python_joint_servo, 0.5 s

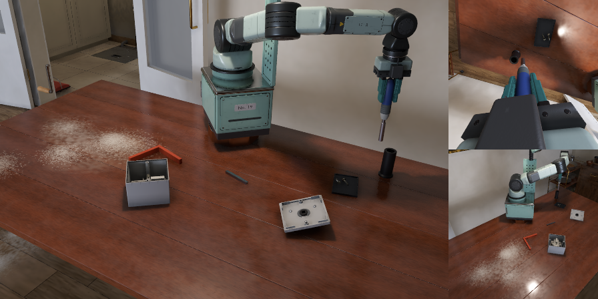R joints -92 69 84 82 -69 85 97, -375 389 282, -3 1 -100, 97 -25 -3, 30. Camera 419 1519 820, -21 -85 -49, -97 24 1
arm.servo_j([-1.611, 1.206, 1.464, 1.431, -1.197, 1.490, 1.698])
arm.gripper.move(0.030)

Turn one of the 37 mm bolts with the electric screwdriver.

arm.servo_j([-1.249, 1.110, 1.538, 1.748, -1.118, 1.441, 1.903])
arm.gripper.move(0.000)
